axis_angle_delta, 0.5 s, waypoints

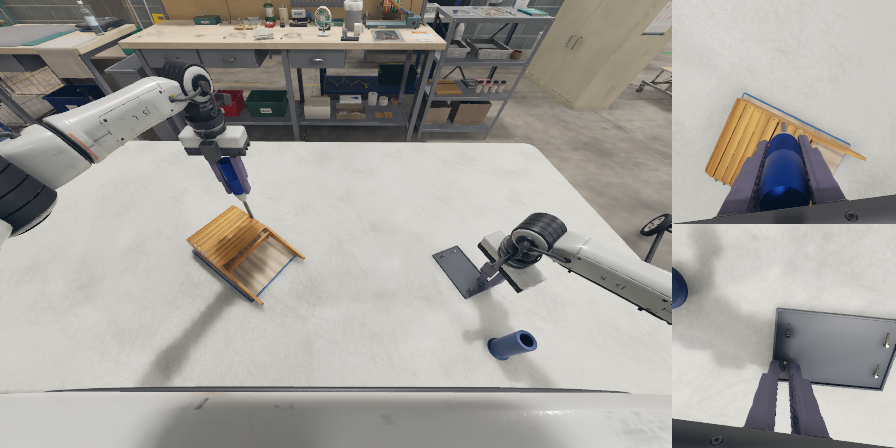R 401 -415 20, 7 -17 -98, 94 33 0, 13. L 594 266 191, 0 0 -100, -1 -100 0, 37. Base. Head 0 52. Camera 144 0 609, 62 0 -79, 0 -100 0

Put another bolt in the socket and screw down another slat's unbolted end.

right position: 0.0 0.0 -0.2; rotation: 0.19 0.98 0.03 0.1; gripper: 0.6
left position: 0.0 0.0 -0.5; gripper: 0.0
base: 0.0 0.0 0.0
head: 0.1 0.1
